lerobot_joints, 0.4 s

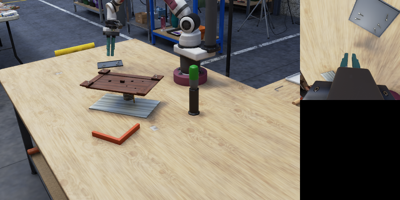R joints 61 38 93 4 59 -1, 268 -354 110, 23 14 -96, -97 2 -23, 12. Camera 957 1205 667, -45 -77 -45, -84 53 -6
{"j1.pos": 61.4, "j2.pos": 38.4, "j3.pos": 93.0, "j4.pos": 4.4, "j5.pos": 59.2, "j6.pos": -0.6, "grip.pos": 15}

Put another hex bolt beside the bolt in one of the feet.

{"j1.pos": 65.0, "j2.pos": 48.0, "j3.pos": 81.9, "j4.pos": -13.8, "j5.pos": 58.5, "j6.pos": 4.3, "grip.pos": 15}
